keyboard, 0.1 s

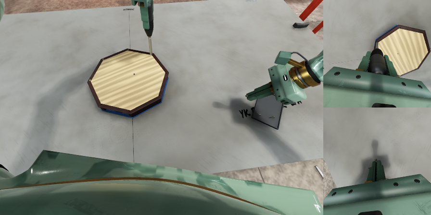R 308 399 232, -44 90 7, 12 -2 99, 2. L -47 295 477, 0 100 0, -28 0 -96, 36. Base. Camera 484, 0 90 43, 100 0 0

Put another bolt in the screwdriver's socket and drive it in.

R> a21 r9 w5 i1 j5 x2 L> x22
